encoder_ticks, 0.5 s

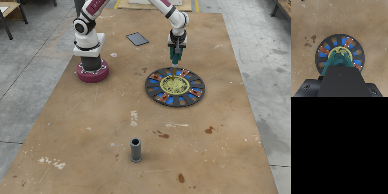R joints 14 35 89 3 72 -132, 438 -27 914, 2 34 -94, 100 -8 -1, 28. Camera 385 -996 1563, -7 72 -69, 100 10 0
2210,2450,3064,2078,2865,551,28

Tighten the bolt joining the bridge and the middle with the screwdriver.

2210,2456,3068,2084,2853,551,0
